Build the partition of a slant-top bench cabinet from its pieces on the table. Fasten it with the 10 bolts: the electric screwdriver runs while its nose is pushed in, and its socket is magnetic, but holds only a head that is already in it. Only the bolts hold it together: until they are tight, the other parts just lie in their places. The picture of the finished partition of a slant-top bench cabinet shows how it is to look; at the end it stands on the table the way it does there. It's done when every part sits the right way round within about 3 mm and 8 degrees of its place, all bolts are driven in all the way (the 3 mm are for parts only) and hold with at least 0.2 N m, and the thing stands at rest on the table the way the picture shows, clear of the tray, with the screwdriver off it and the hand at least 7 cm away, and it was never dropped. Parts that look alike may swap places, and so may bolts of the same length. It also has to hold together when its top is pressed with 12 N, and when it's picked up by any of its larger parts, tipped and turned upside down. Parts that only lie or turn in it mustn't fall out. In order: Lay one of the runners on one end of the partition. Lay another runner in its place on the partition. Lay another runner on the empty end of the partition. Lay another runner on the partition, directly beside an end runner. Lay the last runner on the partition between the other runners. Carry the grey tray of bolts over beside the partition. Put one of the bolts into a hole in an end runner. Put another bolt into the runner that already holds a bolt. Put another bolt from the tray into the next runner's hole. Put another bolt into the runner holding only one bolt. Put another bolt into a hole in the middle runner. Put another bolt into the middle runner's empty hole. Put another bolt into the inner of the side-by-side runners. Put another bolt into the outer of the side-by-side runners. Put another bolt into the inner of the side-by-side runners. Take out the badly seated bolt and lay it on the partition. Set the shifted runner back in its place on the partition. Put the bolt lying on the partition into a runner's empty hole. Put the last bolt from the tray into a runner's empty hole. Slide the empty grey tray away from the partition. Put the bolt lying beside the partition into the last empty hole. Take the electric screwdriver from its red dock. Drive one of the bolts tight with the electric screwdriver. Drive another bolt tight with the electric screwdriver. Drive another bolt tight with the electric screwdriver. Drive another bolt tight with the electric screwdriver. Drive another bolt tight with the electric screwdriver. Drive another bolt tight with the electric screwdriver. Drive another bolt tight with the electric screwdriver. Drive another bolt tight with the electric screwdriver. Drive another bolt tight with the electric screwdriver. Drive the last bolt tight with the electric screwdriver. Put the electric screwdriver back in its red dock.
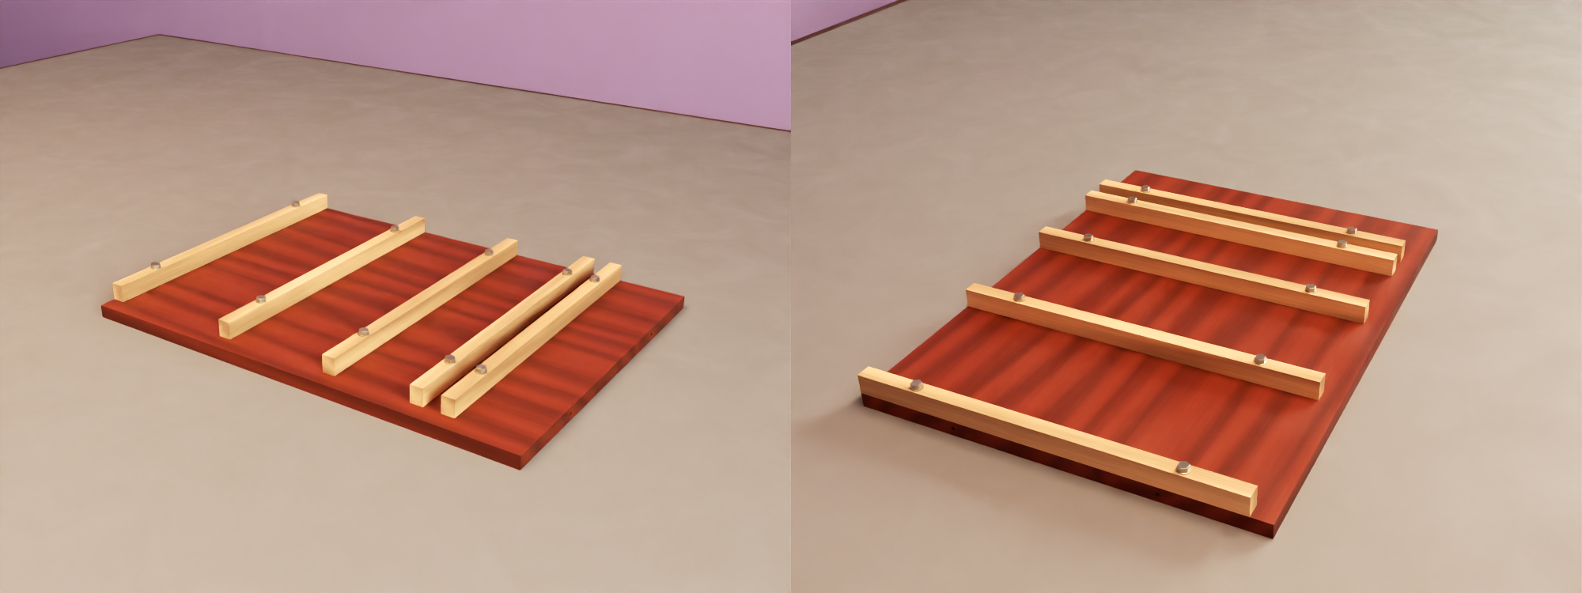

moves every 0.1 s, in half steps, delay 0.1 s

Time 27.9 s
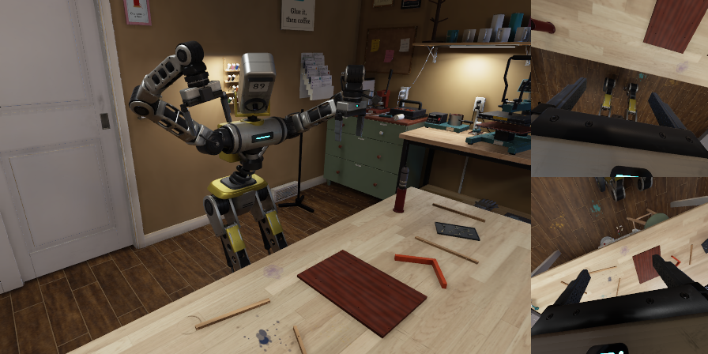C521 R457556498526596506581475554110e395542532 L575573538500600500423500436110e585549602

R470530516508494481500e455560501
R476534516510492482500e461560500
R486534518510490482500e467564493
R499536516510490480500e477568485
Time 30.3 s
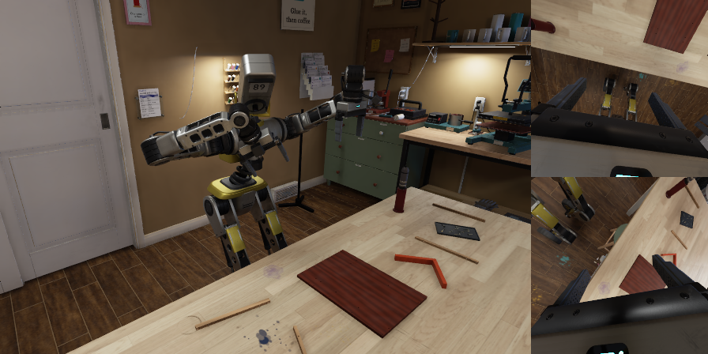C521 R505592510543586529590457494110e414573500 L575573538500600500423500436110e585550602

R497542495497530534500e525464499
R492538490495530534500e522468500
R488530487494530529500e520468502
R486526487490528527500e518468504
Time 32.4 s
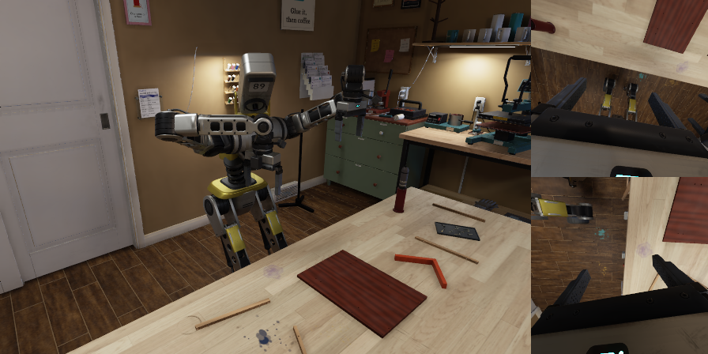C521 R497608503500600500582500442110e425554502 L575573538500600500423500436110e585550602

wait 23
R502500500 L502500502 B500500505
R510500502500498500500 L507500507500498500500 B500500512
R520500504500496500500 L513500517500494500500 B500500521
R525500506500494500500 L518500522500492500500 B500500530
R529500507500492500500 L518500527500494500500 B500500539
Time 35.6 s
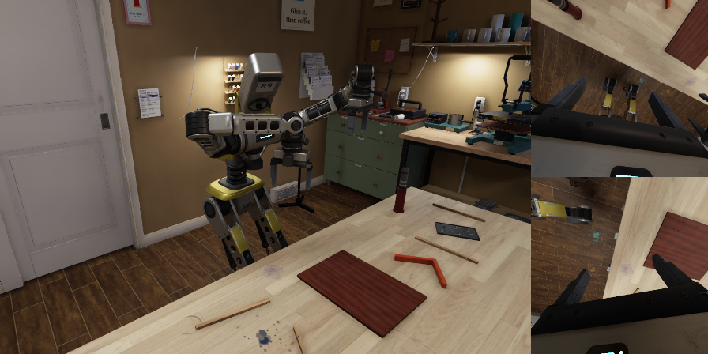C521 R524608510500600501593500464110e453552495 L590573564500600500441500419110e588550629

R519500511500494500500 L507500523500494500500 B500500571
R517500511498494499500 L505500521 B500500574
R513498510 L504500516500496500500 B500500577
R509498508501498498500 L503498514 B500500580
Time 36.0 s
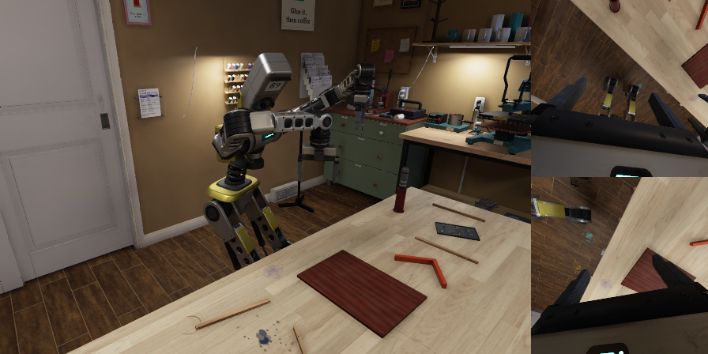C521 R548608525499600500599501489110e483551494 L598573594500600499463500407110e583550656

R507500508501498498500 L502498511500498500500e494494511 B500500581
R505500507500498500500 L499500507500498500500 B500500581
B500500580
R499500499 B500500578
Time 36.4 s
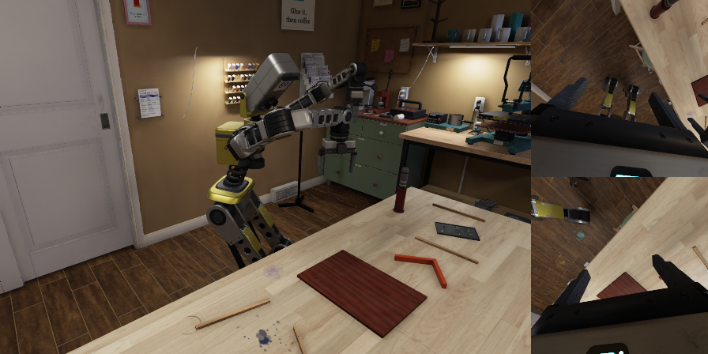C521 R571608549500600500598500518110e521551502 L599573630501600499492499400110e563550688

R498502494 L500500497 B500500575
R497500492500502500500 L501500492500502500500 B500500572
R494500490e490494495 L503500486500504500500 B500500567
R493500488500504500500 L505500484501504502500 B500500561
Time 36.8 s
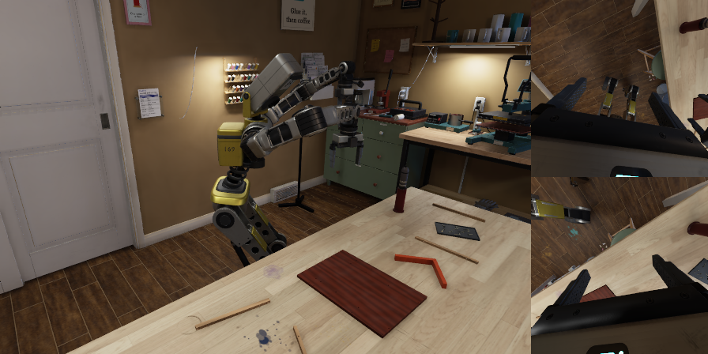C521 R582608568500600500593500537110e538551510 L593573652501600499512499401110e550550700

R494500483500506500500 L506498481501504502500 B500500555
R495500478500506500500 L509500481500506500500 B500500548
R493500477500506500500 L511500479500506500500 B500500540
R492500475500506500500 L512500475500506500500 B500500531
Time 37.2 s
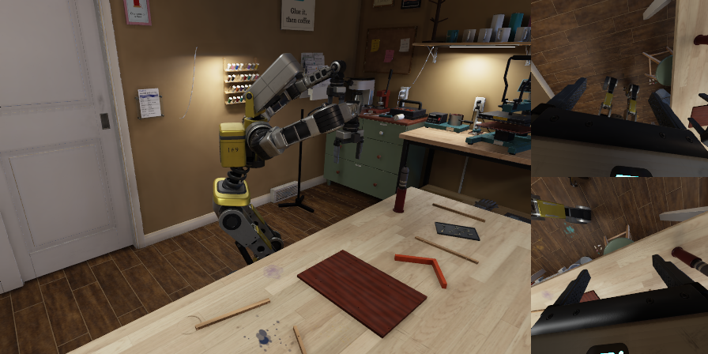C521 R587608584500600500586500550110e555551520 L586573669500600500526500403110e534549708

R492500473500506500500 L514500471500508500500 B500500523
R492500471500508500500 L514500471500508500500e521504477 B500500515
R492500471500508500500 L515500471500506500500
R495500472500508500500 L516500473500506500500 B507500501
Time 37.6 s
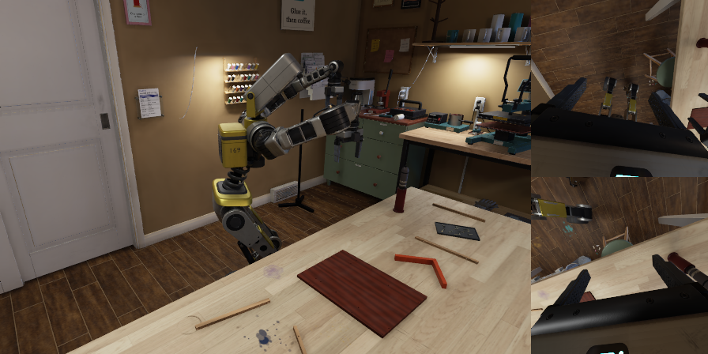C521 R587608585500600500586500551110e557552520 L585572670500600499527500404110e532549707

R494500477500506500500 L512500476499506498500 B520500499
R498502486 L511502487500504500500 B535500499
B547500499
B555500499
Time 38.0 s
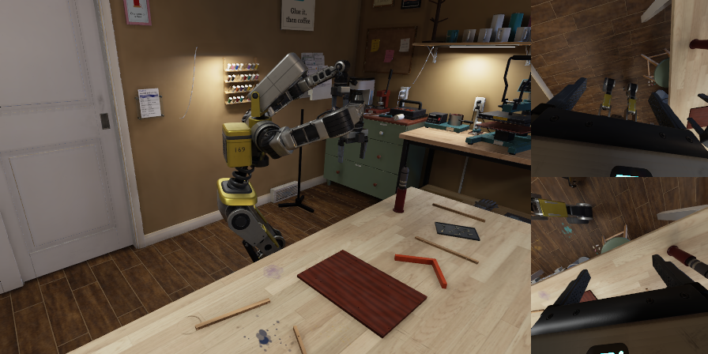C521 R596608582500600500588500548110e567554518 L598572667500600500523500403110e548549706

B559500499
B559500500
B556500500
B549500499
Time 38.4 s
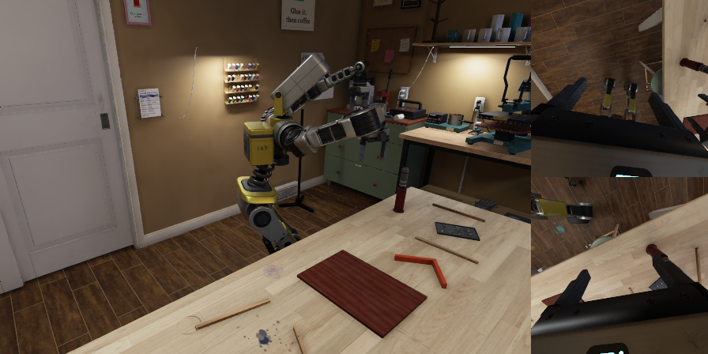C521 R618608587500600500588500548110e586554523 L620572672500600500523500403110e567549710

R499500498 L499500498 B539500499
B527500500
R498498499 L496498499 B513500500
R495498497502502499500 L497498497 B502500494
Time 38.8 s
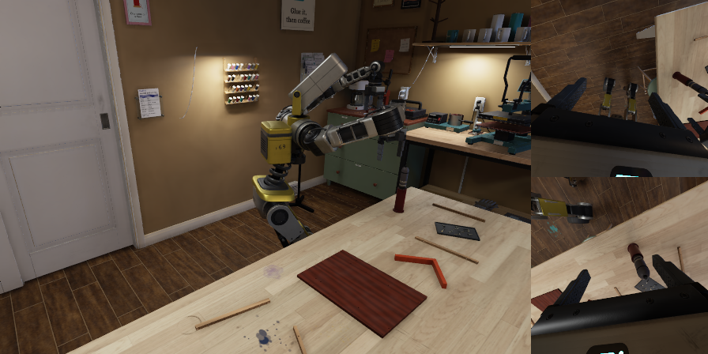C521 R636608591499600500588501547110e604554527 L639573676500600499523500403110e586549714

R493498487501504498500 L502498485499504498500 B498500480
R490498470499508498500 L512498468501510498500 B499500463
R485500456500512500500 L519502453502512499500 B501500449
R481502454501512502500 L519500449501512502500 B501500439
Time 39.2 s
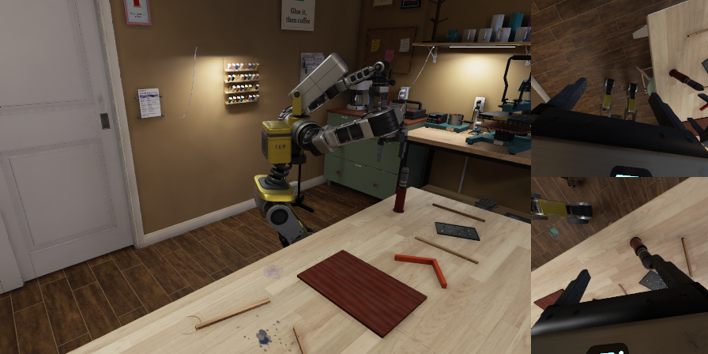C521 R631608579500600500593500536110e590557515 L644572663501600500511500401110e596549703

R482500464500510500500 L512500457500510500500 B500500435
R487500480500506500500 L503500472499506498500 B500500437
R496498496 L499500494 B501500445
R506500510498498501500 L502500515500498500500 B501500457
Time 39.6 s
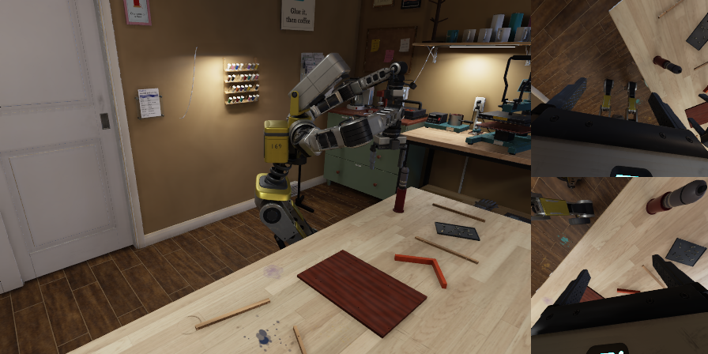C521 R618608556500600501599500514110e568559504 L649573635500600500488500401110e608549686

R519500524498492501500 L500500535500492500500 B500500473
R527500535500488500500 L498500549500488500500 B500500489
R531498539500488500500e538474527 L497500555500488500500
R527500532500490500500 L497500546500490500500
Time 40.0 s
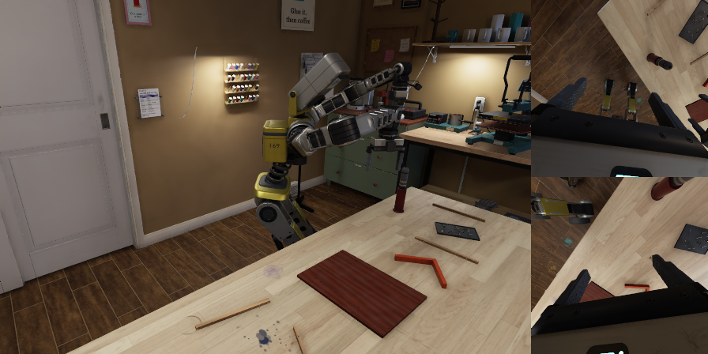C521 R615608553500600500600500510110e562557504 L650572630500600500484500401110e613549684

R516500520500494500500 L496500527500494500500
R506500508 L497498509500496500500
L499500503
hold
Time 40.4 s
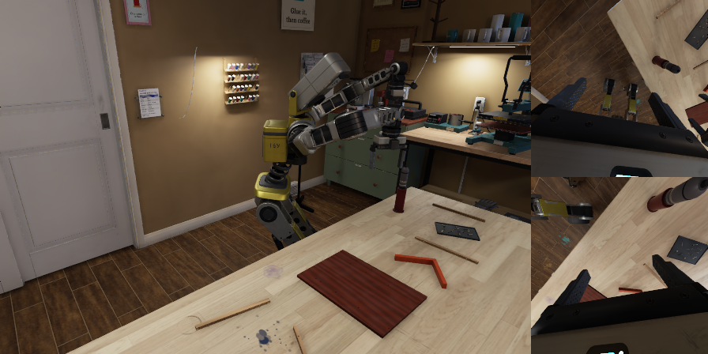C521 R619608558499600500599500515110e568554507 L649572637501600500489500401110e613550691

hold
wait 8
R502502496500498500500
R507508486500496500500
R513518469500492500484
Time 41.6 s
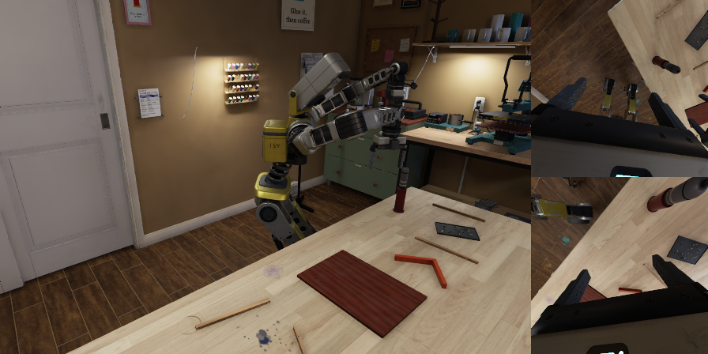C521 R619608557500600500599500516110e567555507 L650573637500600500490500401110e613550691

R521530449500486500500
R530540434500480500461
R534546426500478500500
R536550422500476500472
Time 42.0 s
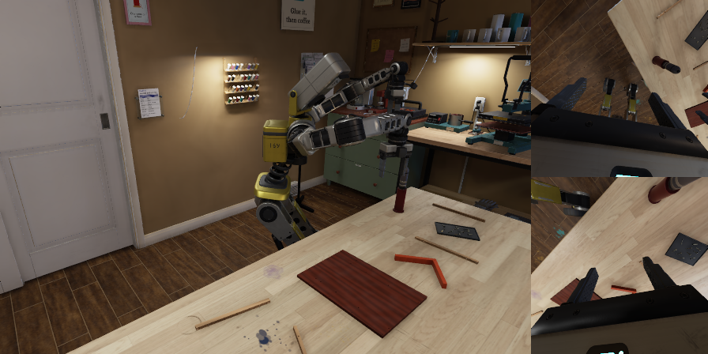C521 R624614547499600500597501525067e566559504 L649573637501600500489500401110e613550691

R535552420499476498500e495524489
R532552420499476498486
R533552420500476500500
R534552419500476500500
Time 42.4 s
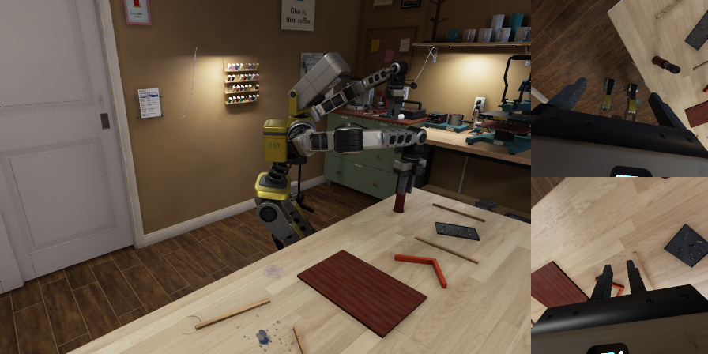C521 R631625530500600500591500542025e565566502 L649572637501600500489500401110e613549691

R538550421499474498500
R536546425499476498500
R531538428499478498500
R527528440499482498500
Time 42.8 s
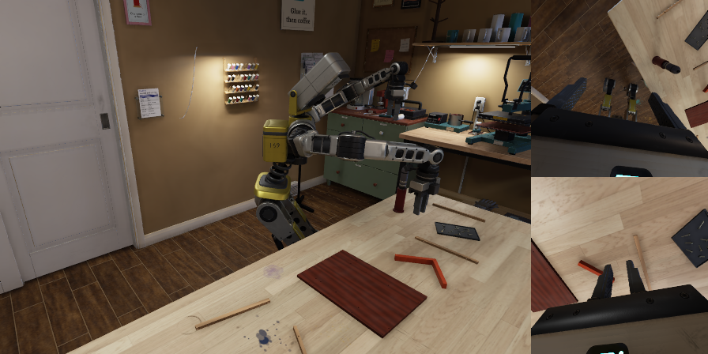C521 R639636513499600501581500558025e569571502 L650573637501600500490500401110e613550691

R521518459499488498500
R513512477499492498500
hold
R502500499
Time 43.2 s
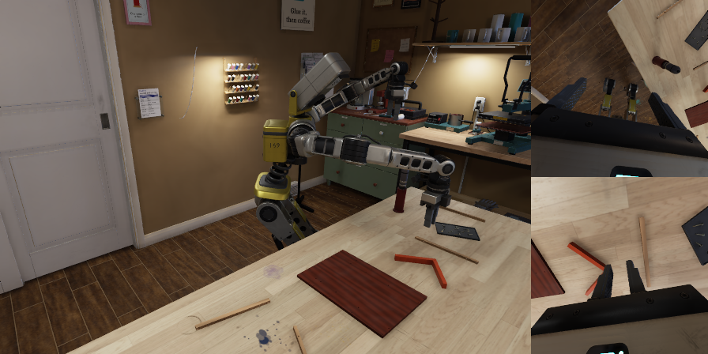C521 R643641503500600500575500566025e572574503 L650573637501600500490500401110e613550691

hold
hold
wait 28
R504504502
R509510506
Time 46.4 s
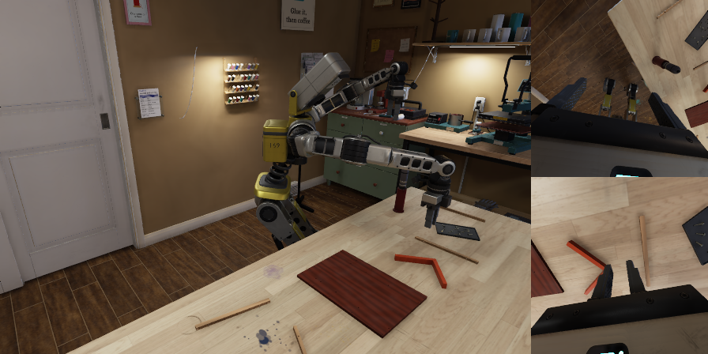C521 R643641503500600500575500566025e572574503 L650573637501600500490500401110e613550691

R516522513
R523536520
R532548529e539512525
R537556533
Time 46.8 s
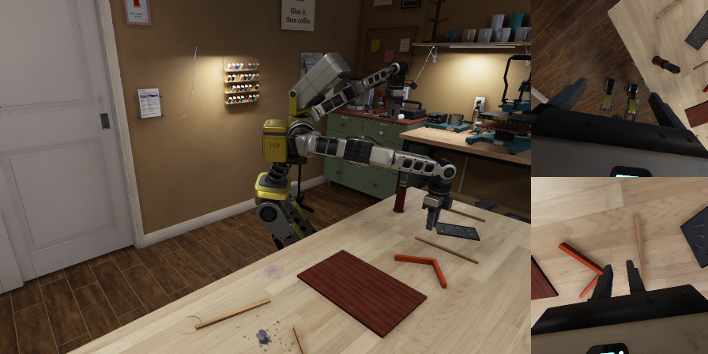C521 R647646505500600500575500566025e576576505 L649573637501600500490500401110e613550691

R537556530
R534554525
R525548519
R516542513
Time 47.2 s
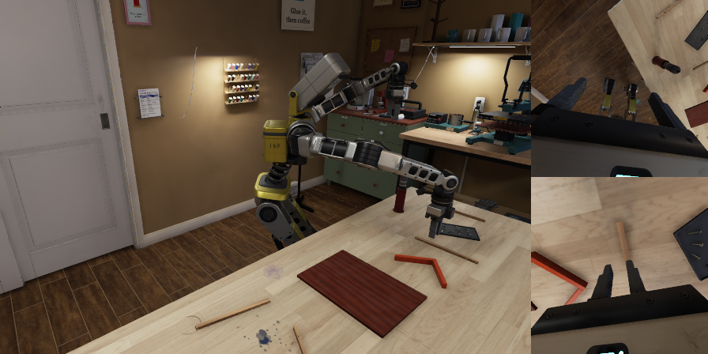C521 R655658512500600500575500566025e586581512 L650573637501600500490500401110e613550691

R509534506
R502528503
R500522500
R499516498
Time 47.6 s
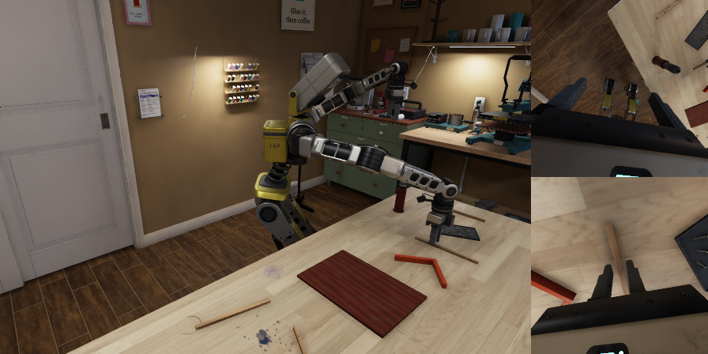C521 R657666514500600500575500566025e589586515 L650573637501600500489500401110e613550691

R500508500
hold
hold
R500500500500500500475
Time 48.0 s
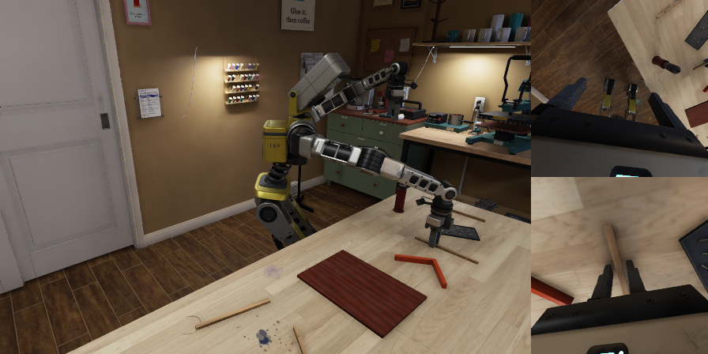C521 R657668514500600500575500566025e589587516 L650573637501600500490500401110e613550691

hold
R500500500
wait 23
R500498500
R499492498
